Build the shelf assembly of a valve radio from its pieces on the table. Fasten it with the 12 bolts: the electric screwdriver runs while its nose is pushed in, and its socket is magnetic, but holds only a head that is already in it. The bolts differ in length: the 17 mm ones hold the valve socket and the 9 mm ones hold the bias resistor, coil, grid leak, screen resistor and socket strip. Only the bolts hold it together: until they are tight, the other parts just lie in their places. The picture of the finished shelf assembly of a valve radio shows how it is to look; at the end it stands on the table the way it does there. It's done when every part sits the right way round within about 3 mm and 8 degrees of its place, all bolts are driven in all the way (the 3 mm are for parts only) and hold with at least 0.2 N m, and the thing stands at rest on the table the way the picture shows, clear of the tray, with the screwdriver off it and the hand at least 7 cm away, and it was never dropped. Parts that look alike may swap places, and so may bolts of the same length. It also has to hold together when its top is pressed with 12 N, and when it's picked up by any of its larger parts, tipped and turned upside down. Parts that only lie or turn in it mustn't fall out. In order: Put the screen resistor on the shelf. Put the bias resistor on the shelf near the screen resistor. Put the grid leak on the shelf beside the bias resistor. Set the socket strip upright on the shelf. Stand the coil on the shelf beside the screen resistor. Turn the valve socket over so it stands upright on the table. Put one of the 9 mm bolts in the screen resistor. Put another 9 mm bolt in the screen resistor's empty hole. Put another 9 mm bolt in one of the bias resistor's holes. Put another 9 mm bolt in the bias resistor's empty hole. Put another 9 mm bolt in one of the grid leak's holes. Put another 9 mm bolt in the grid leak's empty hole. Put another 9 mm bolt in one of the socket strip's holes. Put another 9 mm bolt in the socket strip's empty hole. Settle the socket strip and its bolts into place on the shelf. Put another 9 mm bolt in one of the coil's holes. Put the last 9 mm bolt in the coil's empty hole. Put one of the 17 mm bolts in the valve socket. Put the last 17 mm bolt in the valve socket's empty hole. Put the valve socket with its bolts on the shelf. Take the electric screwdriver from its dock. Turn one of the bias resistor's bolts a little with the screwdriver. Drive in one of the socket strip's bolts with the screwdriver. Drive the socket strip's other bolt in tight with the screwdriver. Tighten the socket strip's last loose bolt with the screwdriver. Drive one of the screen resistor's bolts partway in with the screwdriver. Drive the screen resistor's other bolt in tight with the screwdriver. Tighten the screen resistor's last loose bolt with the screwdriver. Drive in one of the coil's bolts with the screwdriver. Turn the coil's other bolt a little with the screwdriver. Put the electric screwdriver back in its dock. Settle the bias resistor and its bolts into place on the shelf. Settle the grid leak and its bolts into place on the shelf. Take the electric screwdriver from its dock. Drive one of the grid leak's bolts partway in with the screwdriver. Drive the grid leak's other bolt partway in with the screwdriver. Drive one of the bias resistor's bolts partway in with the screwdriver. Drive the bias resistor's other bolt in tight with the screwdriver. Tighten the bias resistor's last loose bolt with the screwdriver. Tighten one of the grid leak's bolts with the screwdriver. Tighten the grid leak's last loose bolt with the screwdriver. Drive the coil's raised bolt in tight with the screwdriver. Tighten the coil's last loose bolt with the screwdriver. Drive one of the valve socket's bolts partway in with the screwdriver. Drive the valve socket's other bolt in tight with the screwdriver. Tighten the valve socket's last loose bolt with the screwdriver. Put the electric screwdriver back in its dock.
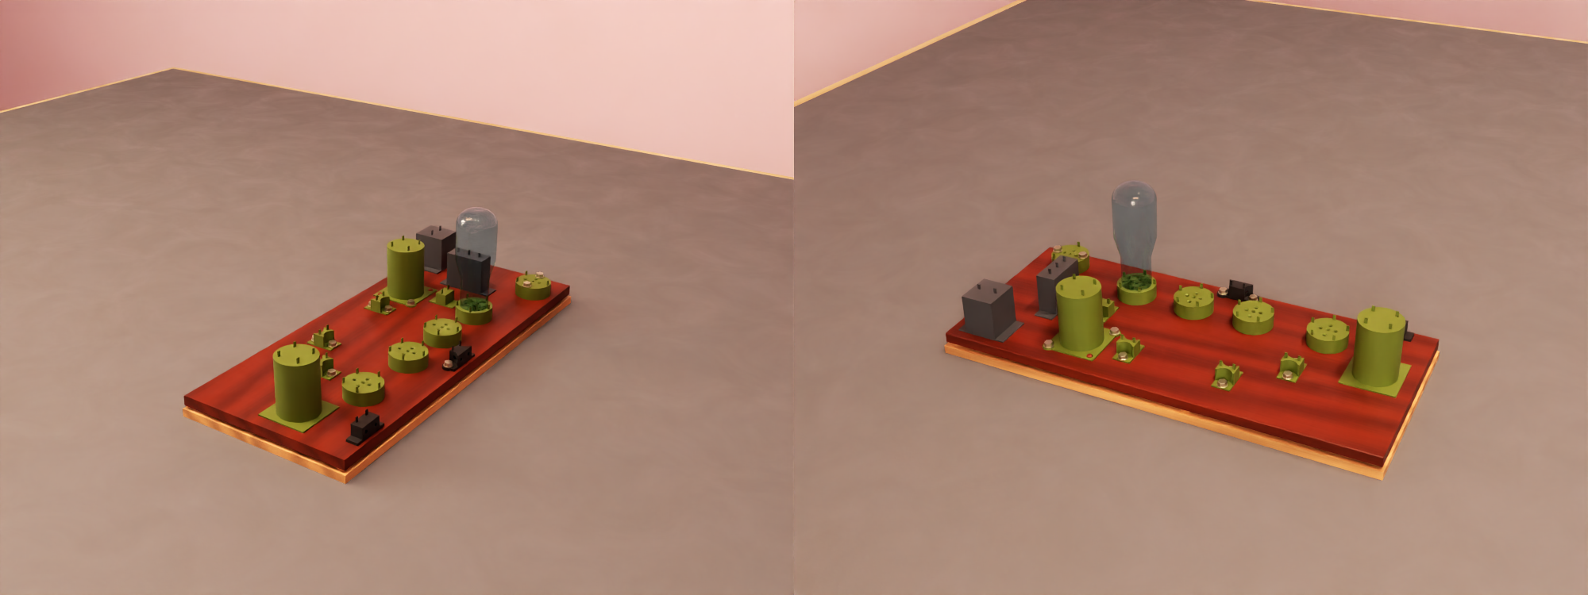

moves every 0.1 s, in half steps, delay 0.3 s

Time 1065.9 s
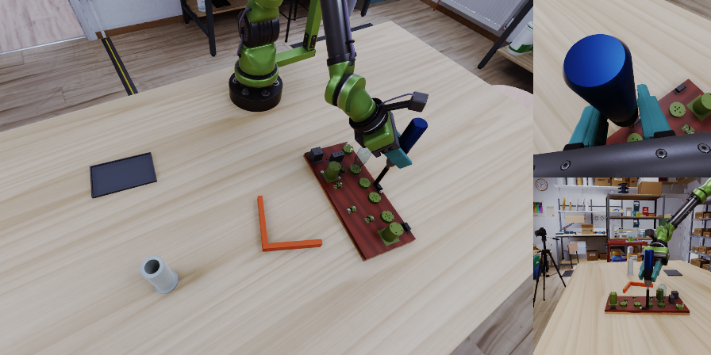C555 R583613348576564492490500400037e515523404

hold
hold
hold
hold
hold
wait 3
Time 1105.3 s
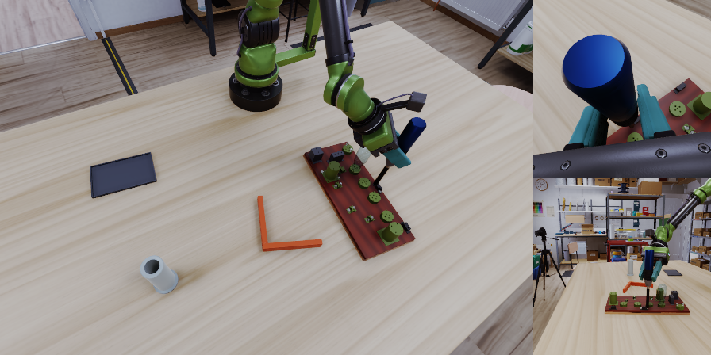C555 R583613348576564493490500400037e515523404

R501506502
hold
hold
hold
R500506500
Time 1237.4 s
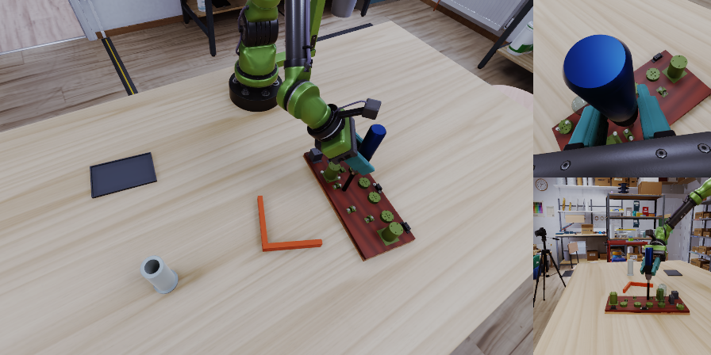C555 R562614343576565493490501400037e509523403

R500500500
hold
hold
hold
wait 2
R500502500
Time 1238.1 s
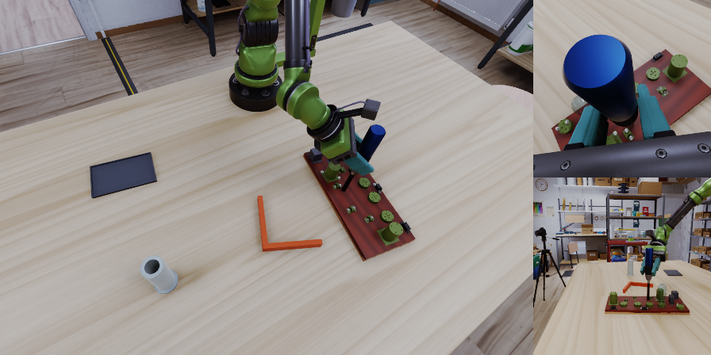C555 R562614343576565493490501400037e509523402

hold
R500504500
hold
hold
R500502500
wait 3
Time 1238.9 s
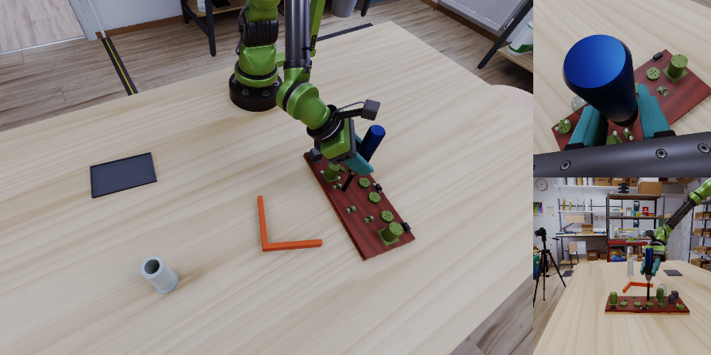C555 R562614343576565493490501400037e509523402

hold
hold
hold
hold
hold
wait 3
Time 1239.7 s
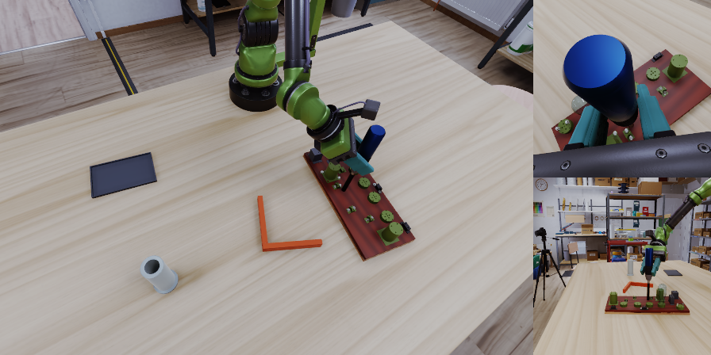C555 R562614343576565493490501400037e509523402

hold
hold
hold
hold
hold
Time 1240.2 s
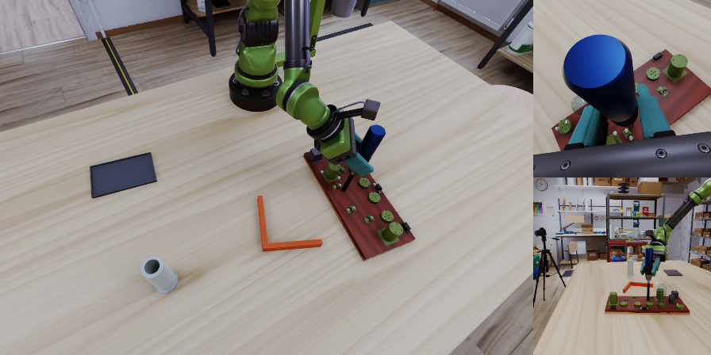C555 R562614343576565493490501400037e509523402

hold
hold
hold
hold
hold
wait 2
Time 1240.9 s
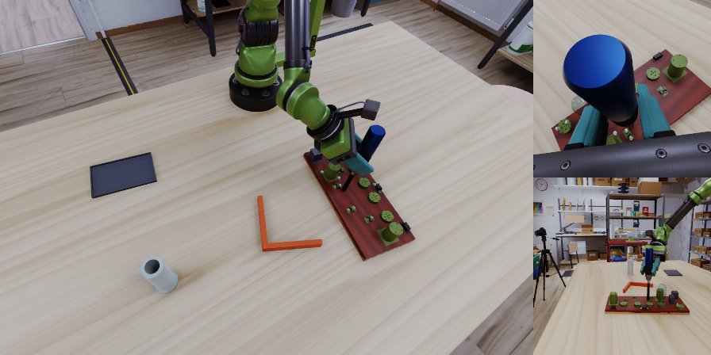C555 R562614343576565493490501400037e509523402

hold
hold
hold
hold
hold
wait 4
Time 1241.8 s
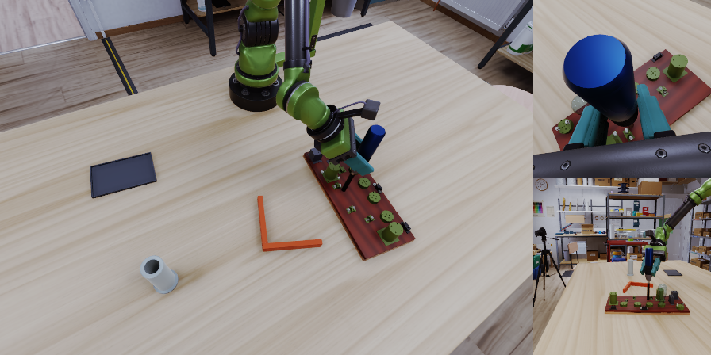C555 R562614343576565493490501400037e509523402

hold
hold
hold
hold
hold
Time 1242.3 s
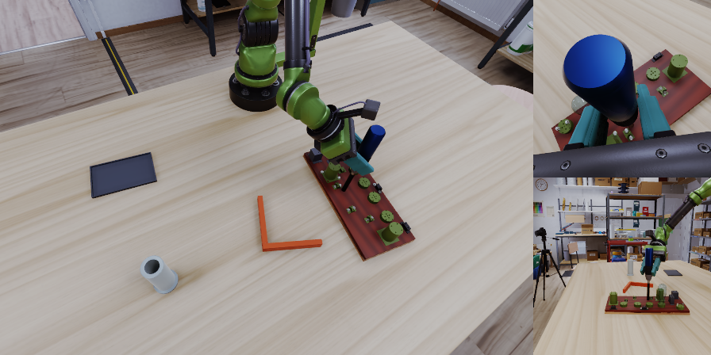C555 R562614343576565493490501400037e509523402

hold
hold
hold
hold
hold
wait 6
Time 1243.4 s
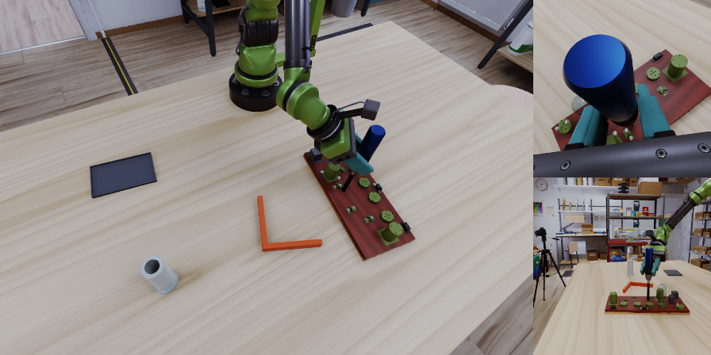C555 R562614343576565493490501400037e509523402

hold
hold
hold
hold
hold
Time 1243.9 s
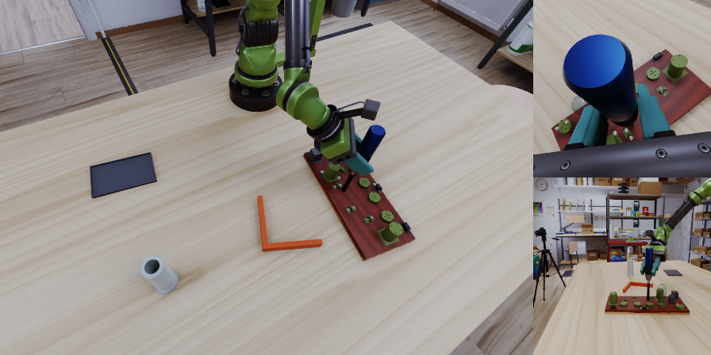C555 R562614343576565493490501400037e509523402

hold
hold
hold
hold
hold
hold
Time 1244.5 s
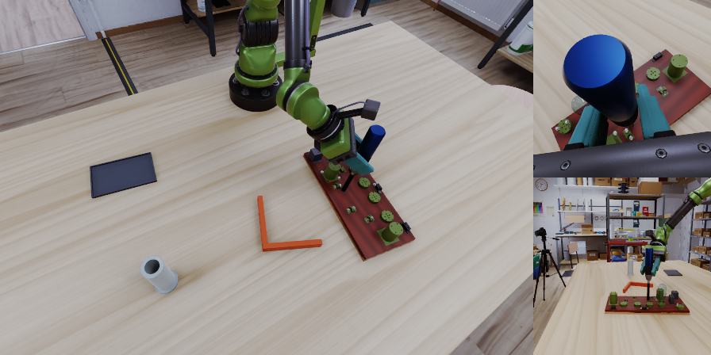C555 R562614343576565493490501400037e509523402

hold
hold
hold
R500500500
R500488500
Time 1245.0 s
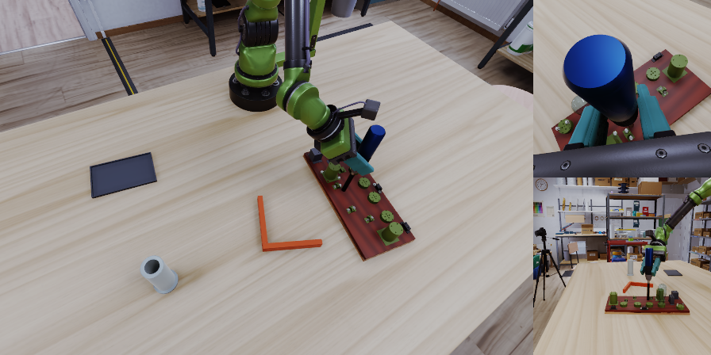C555 R562614343576565493490501400037e509523402

R500472500
R494456497
R488456495498502501500
R483478493
R485502494
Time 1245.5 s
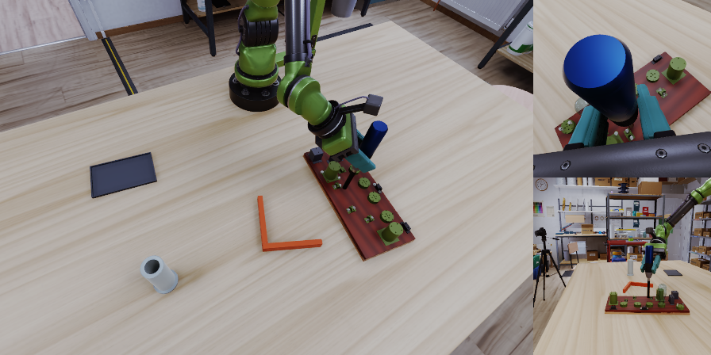C555 R562610343576565493490501400037e509522404

R491508496
hold
R497498499
hold
hold
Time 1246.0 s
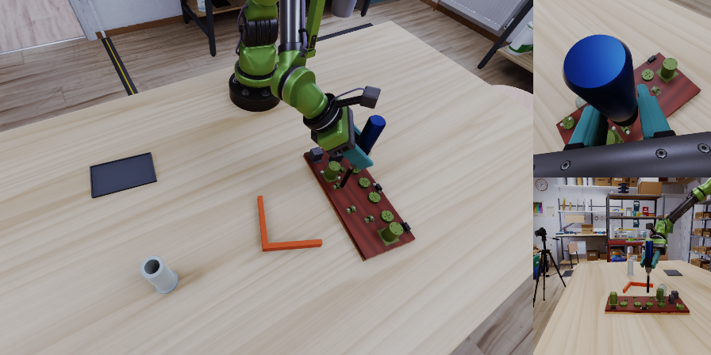C555 R559607341576565492489500401037e508521406

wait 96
R499500503
R495504507
R490508510
R488512511
R491514509
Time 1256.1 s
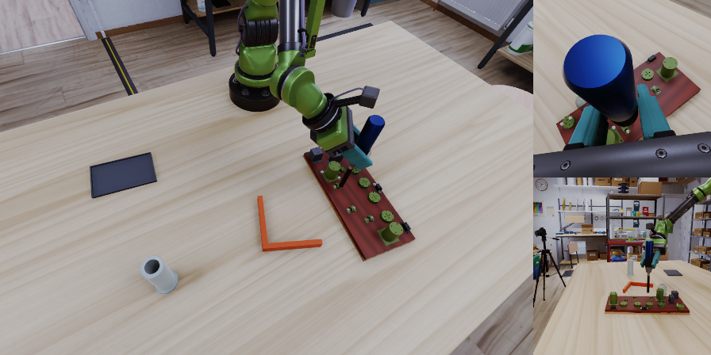C555 R558608342576565492489500401037e507521406

R497514506
R499512503
R498508501
R500504500
R500502500
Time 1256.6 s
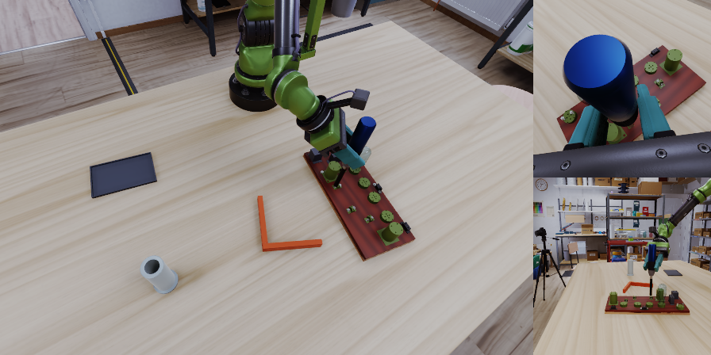C555 R556611344576565492489500401037e507521406

R500502500
R501502502
R501502502
hold
R500504500
R500506500
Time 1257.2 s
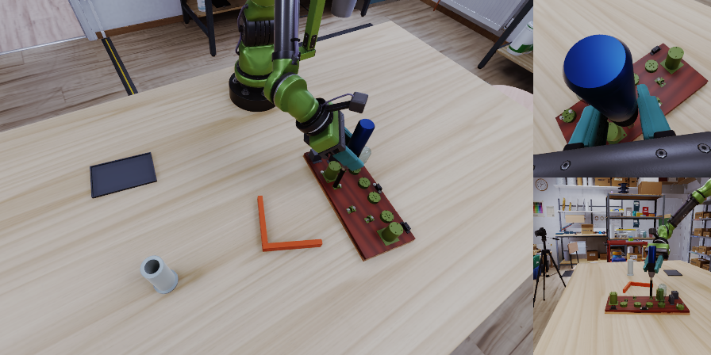C555 R556612344576565492489500401037e507522405

hold
hold
hold
hold
hold
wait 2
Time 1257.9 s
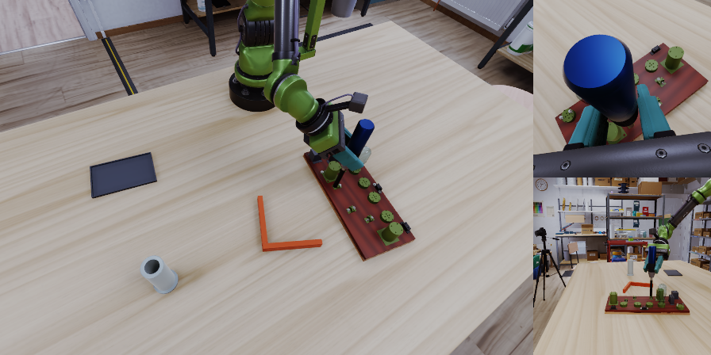C555 R556613344576565492489500401037e507522405

hold
R501502502
R501498502
hold
hold
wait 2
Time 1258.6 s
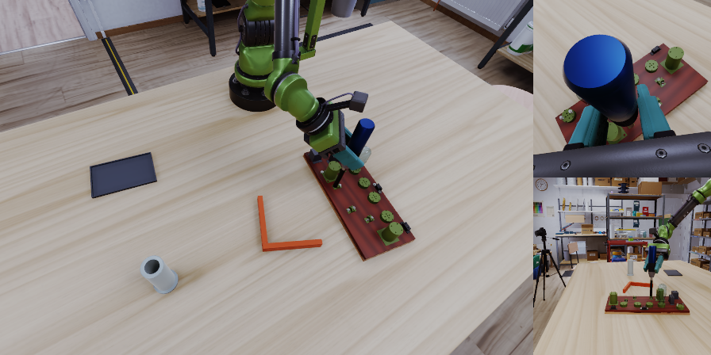C555 R556612344575565492489500401037e507521405

hold
R500502500
R500504500
R500506500
hold
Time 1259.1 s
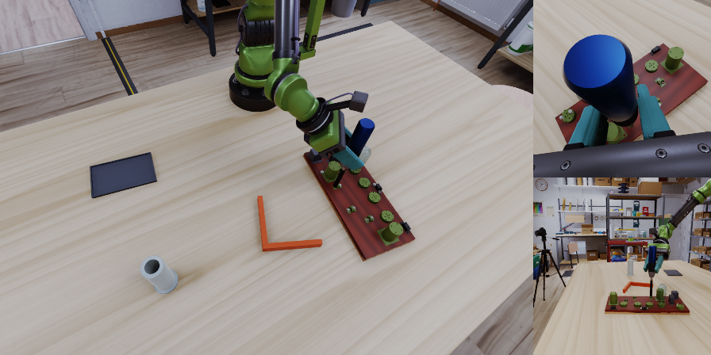C555 R556612344575565492489500401037e507521406

hold
hold
hold
hold
hold
R503502501
